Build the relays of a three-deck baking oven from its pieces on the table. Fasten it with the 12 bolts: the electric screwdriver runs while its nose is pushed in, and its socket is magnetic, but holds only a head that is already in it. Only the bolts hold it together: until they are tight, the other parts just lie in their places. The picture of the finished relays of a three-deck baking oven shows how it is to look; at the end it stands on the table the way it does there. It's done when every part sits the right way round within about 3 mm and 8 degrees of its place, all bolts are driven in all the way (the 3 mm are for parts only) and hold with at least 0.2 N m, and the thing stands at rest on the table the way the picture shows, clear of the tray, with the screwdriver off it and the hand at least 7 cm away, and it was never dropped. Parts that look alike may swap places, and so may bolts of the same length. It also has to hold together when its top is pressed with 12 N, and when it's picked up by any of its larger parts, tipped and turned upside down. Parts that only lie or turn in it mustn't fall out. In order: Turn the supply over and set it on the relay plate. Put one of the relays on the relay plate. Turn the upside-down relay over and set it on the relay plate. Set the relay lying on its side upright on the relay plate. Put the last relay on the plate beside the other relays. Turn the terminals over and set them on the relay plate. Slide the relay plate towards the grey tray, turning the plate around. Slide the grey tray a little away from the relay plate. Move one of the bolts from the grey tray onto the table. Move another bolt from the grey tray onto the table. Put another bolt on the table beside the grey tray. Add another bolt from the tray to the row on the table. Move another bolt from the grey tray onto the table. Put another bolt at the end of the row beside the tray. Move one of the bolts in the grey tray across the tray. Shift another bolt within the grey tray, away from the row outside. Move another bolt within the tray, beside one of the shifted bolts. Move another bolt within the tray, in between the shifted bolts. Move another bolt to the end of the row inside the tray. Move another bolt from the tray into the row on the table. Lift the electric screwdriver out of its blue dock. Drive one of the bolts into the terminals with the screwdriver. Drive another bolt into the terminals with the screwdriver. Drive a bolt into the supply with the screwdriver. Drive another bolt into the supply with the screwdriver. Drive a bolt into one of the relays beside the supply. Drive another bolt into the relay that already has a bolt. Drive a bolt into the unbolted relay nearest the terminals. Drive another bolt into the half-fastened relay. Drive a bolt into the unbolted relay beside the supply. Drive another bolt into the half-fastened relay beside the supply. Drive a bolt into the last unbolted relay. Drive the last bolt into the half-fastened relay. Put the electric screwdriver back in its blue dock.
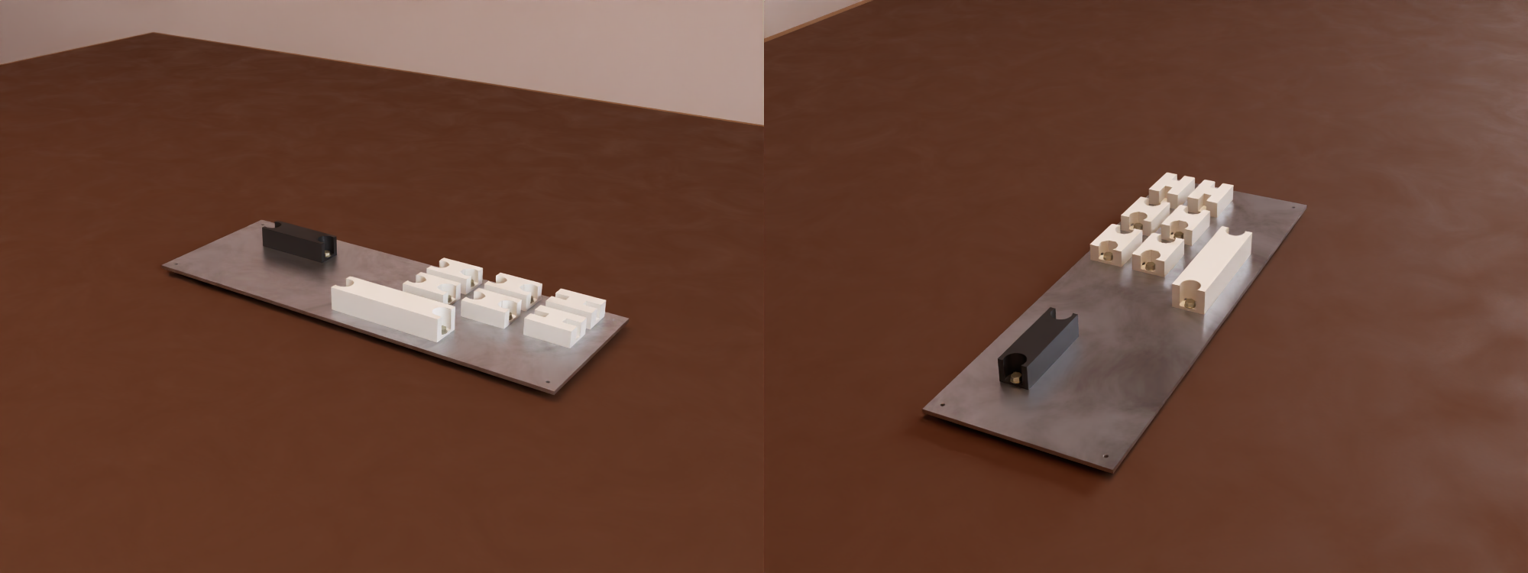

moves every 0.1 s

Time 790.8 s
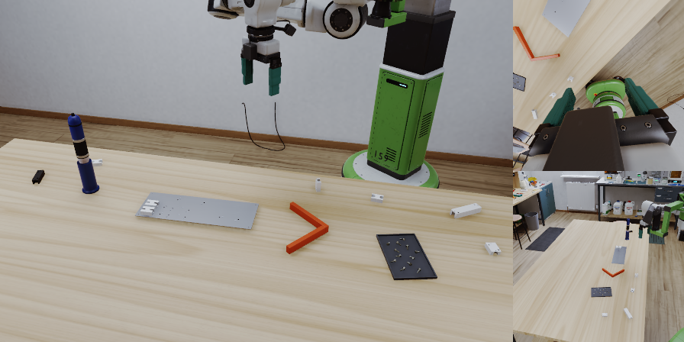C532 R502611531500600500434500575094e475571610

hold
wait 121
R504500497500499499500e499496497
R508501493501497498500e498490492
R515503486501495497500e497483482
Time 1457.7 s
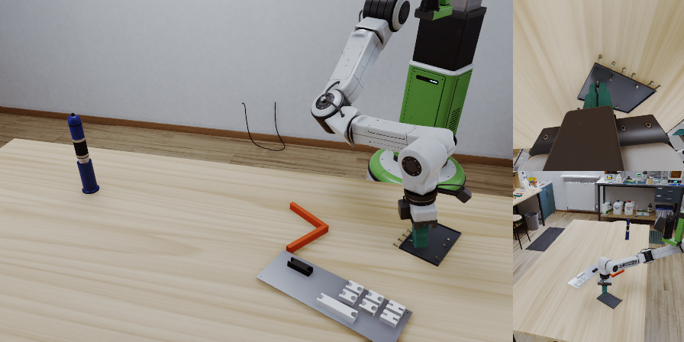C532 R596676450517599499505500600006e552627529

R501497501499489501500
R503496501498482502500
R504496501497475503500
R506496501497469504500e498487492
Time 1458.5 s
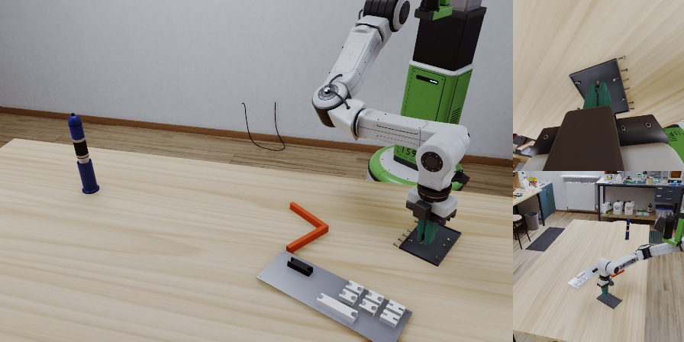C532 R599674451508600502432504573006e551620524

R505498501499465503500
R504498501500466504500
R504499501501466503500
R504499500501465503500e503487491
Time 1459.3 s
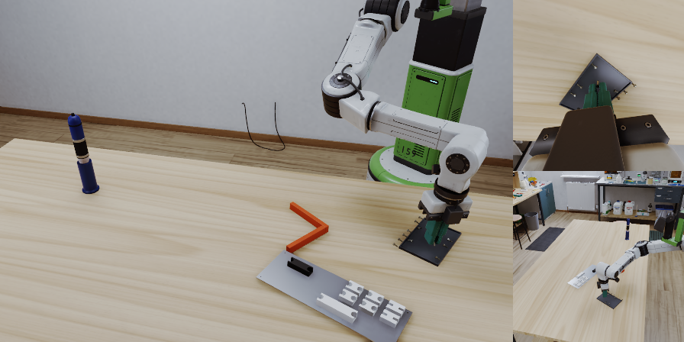C532 R603674451495600506402496479006e554609517

R503501498504466502500
R504501497504465502500
R505503497504465502500
R504503497504467502500e511490491
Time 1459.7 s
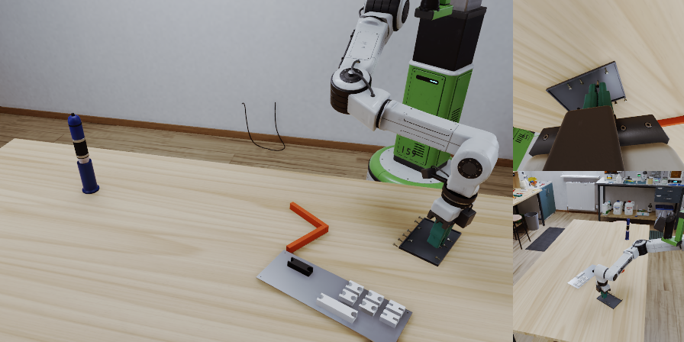C532 R605675450488599507425496434006e558605513

R503504498505471502500
R503504497504475501500
R503506498503482500500
R501506499502489500500
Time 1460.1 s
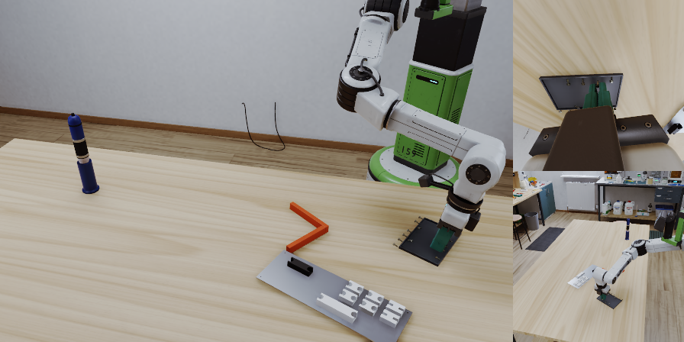C532 R606677449485598508450500414006e562603510

R500506500
R500505500
R500503500
hold
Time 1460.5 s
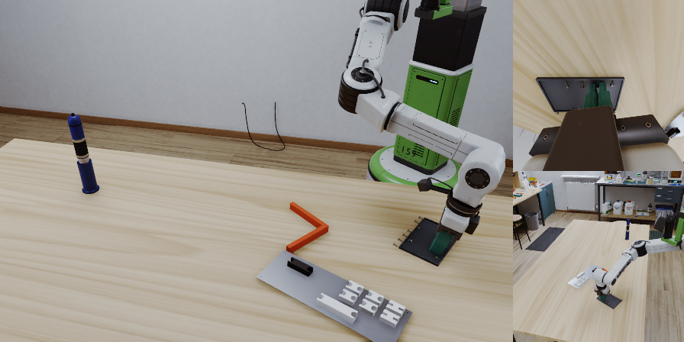C532 R605679448484598509452500412006e563604510

hold
R500500500500499500500
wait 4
R500500501
hold
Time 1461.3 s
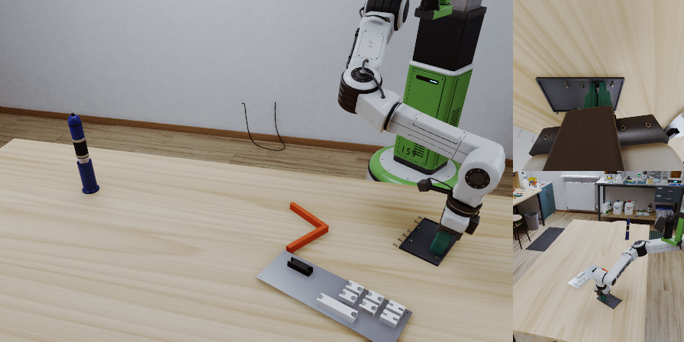C532 R605679449484598509452500412006e563604510

hold
R500500500
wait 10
R500500500500500500505
hold
hold
hold
hold
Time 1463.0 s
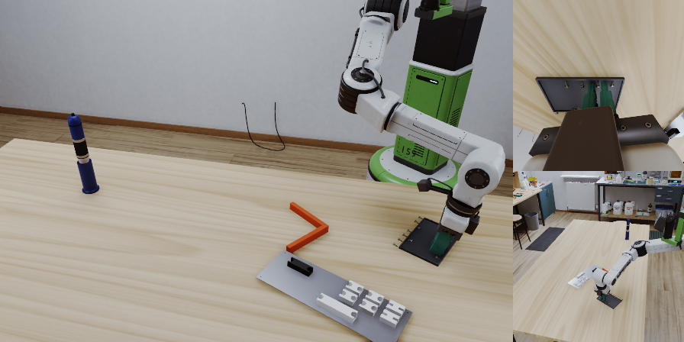C532 R605679448484598509452500412011e563604510

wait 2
R500498500
R500495500
R500492501499502500500
R500489501499504500504
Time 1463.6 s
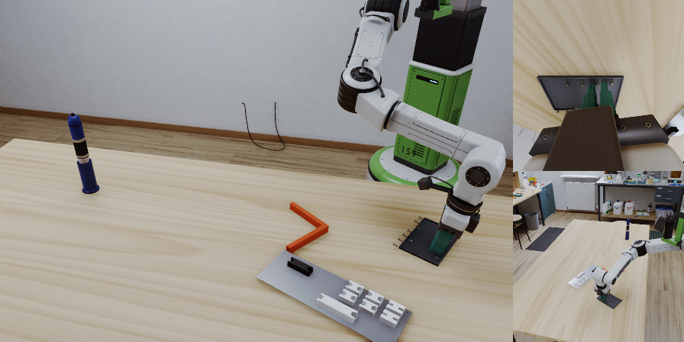C532 R605678449484598508452500412011e563603510

R499488501498509501500
R497489501497516501500e493495501
R496491502496524500500
R495494503495530500500
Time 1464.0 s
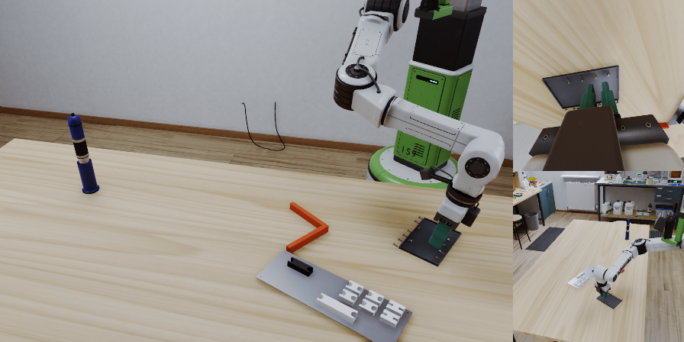C532 R604673449485599508433496426015e560602511

R495497504495533501500
R494498504495535501500e491507507
R494499504495535500500
R494499504495535500500
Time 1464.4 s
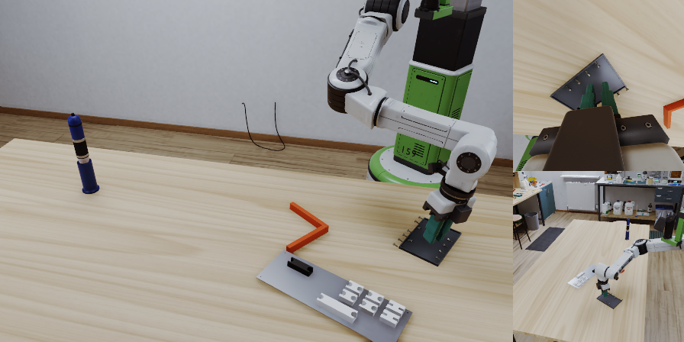C532 R602672451488599507406491467015e556605514

R495499504495536500500e492510508
R494500504495536500500
R494500504496536500500
R494501505496535500500
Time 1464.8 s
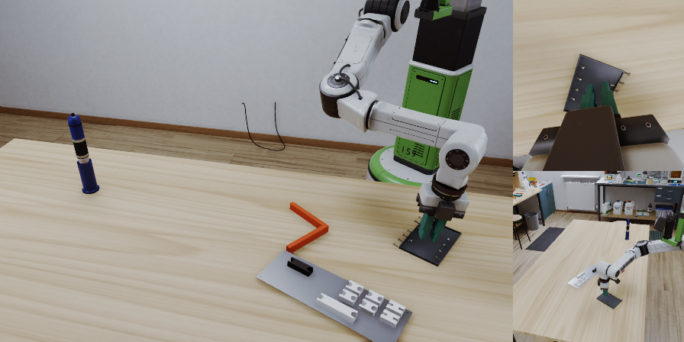C532 R600672452491599505402490519015e553610518

R494501504496535500500e494510509
R495501504496536500500
R495501504497536500500
R495501504497536499500
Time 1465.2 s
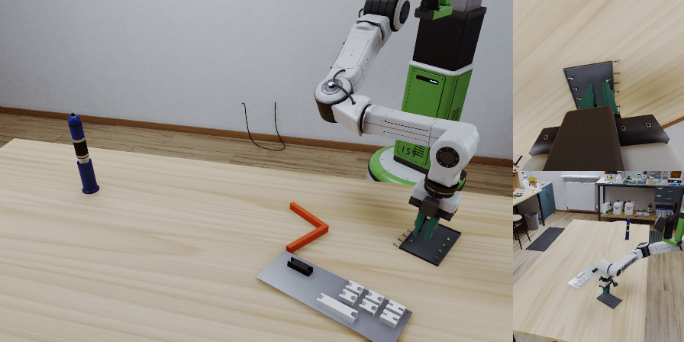C532 R597673454494600504425493566015e551616522

R494501504497536499500e497513510
R494502504497536499500
R495503503497536499500
R495503503498535499500e501515510
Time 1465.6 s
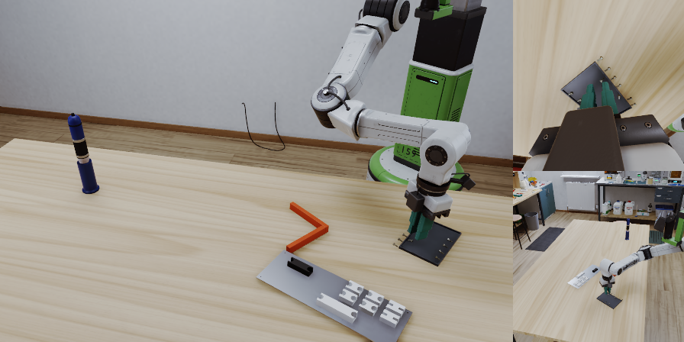C532 R595674456497600502469497595015e551622526

R495503503498535499500
R495504503498534499500
R497504503499528498500e502512508
R497503502499522499500
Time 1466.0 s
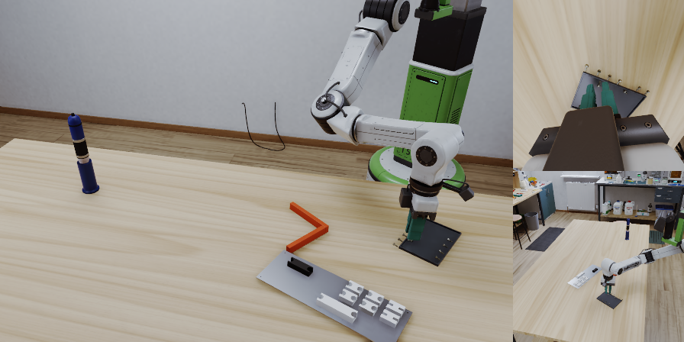C532 R593675457500600501516499599015e552628530

R498502501499514500500
R499502501500508500500
hold
hold
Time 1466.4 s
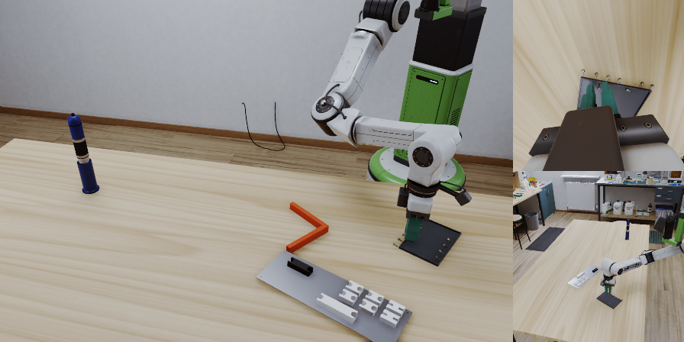C532 R592676457500600500530500595015e552630532

hold
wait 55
R501500500
R503501499
R505502498
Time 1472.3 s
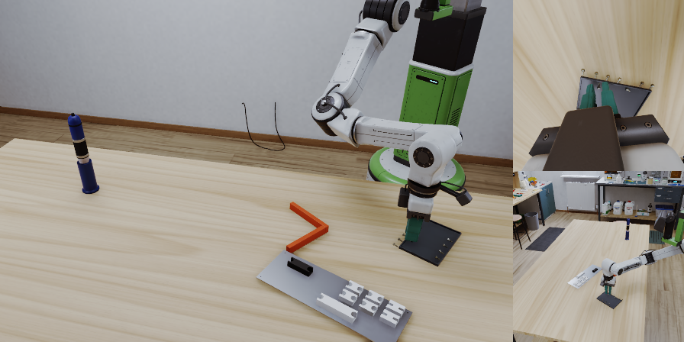C532 R593676457500600500530500595015e553630531

R507503498
R507504498
R505506499
R503506499
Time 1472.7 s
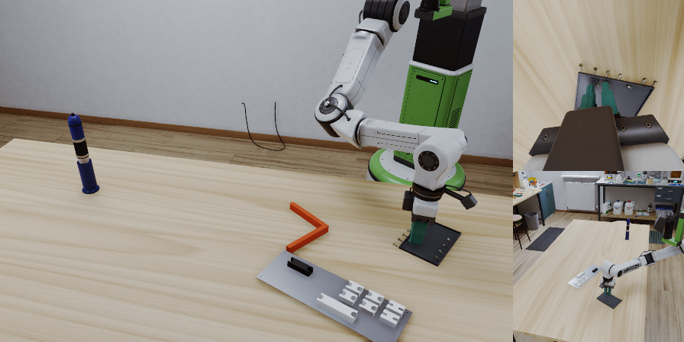C532 R595678456500600500530500595015e554630530

R502505499
R501503499
R500502500
hold
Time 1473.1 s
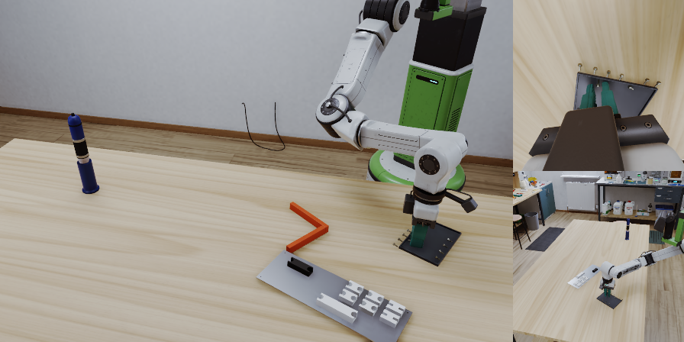C532 R596680456500600500530500595015e555631530

hold
R500499500500500500491
hold
hold
hold
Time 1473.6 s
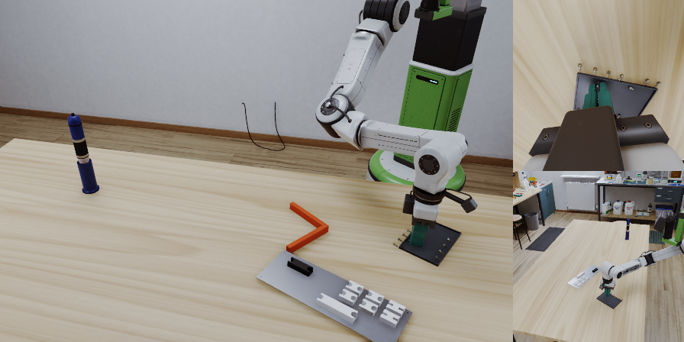C532 R596680456500600500530500595007e555631530

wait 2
R500499500
R500496501
R500493501
R499493501
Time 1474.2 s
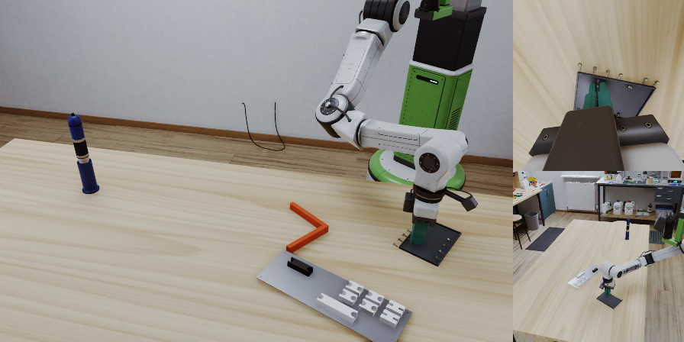C532 R596678456500600500530500595006e555631530

R499495501
R500497500
hold
hold
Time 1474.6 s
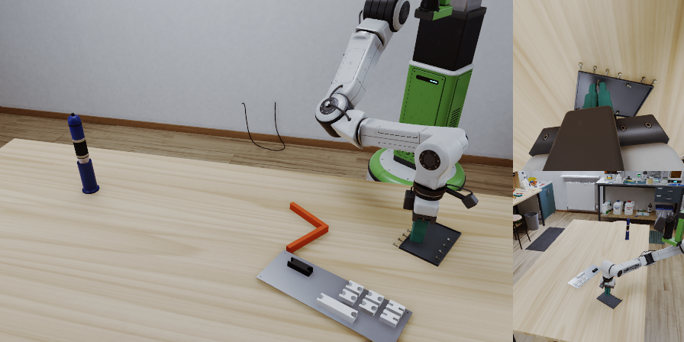C532 R596677456500600500530500595006e555630530

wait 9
R501499501500499500500
R501497501500496500500e496496500
R503496502500490500500
R505495502500484500500
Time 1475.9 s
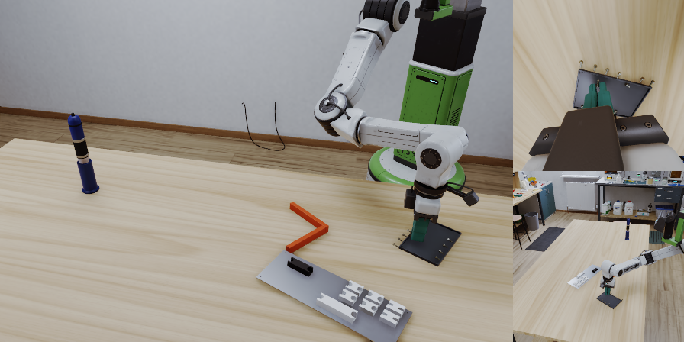C532 R596676456500600500523500597006e554629530

R507495504500477500500
R509493505500471500500e494490496
R510494506500468500500
R510495506500467500500
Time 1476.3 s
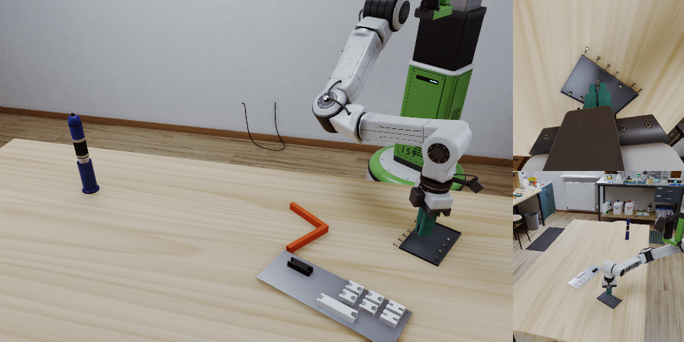C532 R600674458499600500484500599006e552626528

R510496506501466499500e494489495
R510497505501465500500
R509498505500465500500
R510498506500466500500
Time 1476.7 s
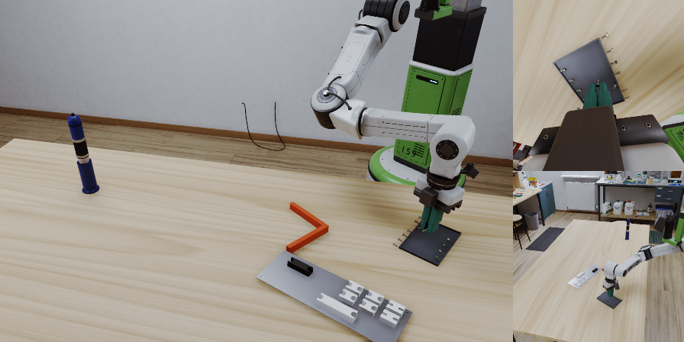C532 R604673460500600500438500578006e550622526

R509498505500466500500e496488494
R510498504501466500500
R509498503501466500500
R509500504500466500500
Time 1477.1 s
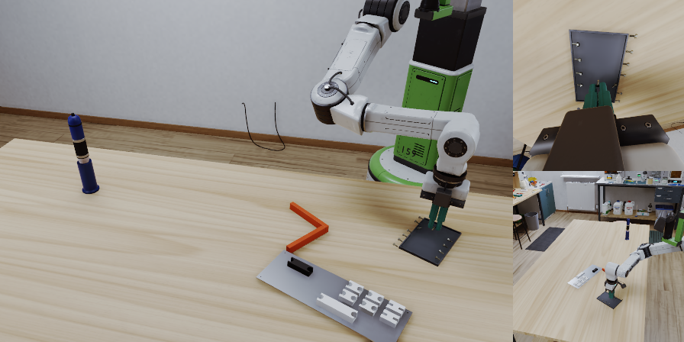C532 R608672462499600501408499539006e549617524

R508501504500466499500e498489495
R509501503501465499500
R508501502500465500500
R509502503500466500500
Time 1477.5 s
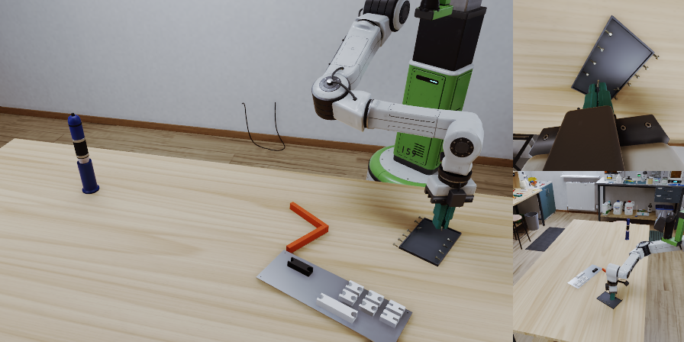C532 R612673463500600501401500489006e549613522

R508502503500466500500e501490494
R508503501500466500500
R508504501500466500500
R508504501500466500500
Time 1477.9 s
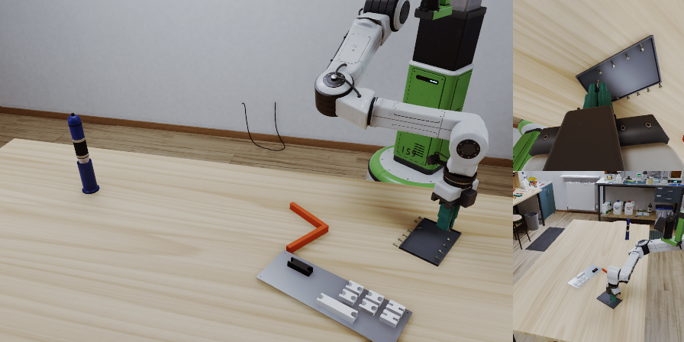C532 R615674464499600500418500443006e550609519

R507505500500469500500e504491494
R506506500500473500500
R505506500500480500500
R503507500500487500500
